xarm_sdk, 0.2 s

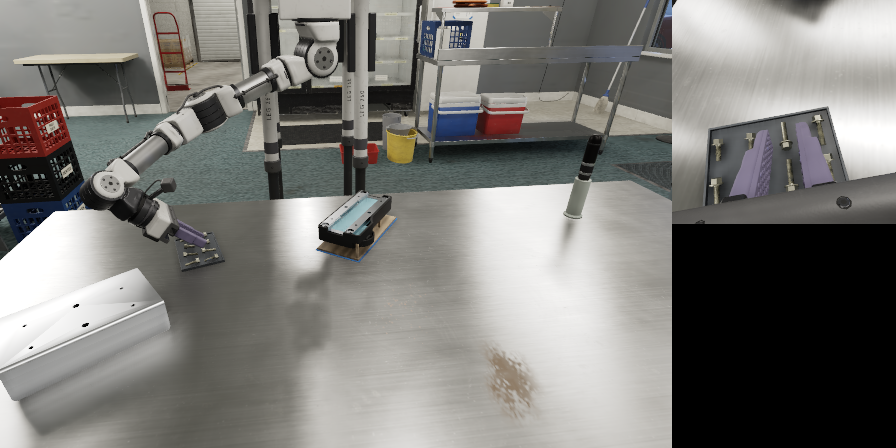R 651 -317 46, -24 68 -69, 94 34 1, 24. Base. Camera 1500 -92 520, -88 10 -47, 12 99 -1
arm.set_servo_cartesian([651.0, -316.8, 45.9, 179.2, -46.4, 110.5])
arm.set_gripper_position(184)
base.move(0.0, 0.0, 0.0)

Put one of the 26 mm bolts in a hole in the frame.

arm.set_servo_cartesian([650.3, -316.4, 41.2, 179.7, -46.5, 109.5])
base.move(0.0, 0.2, 0.0)
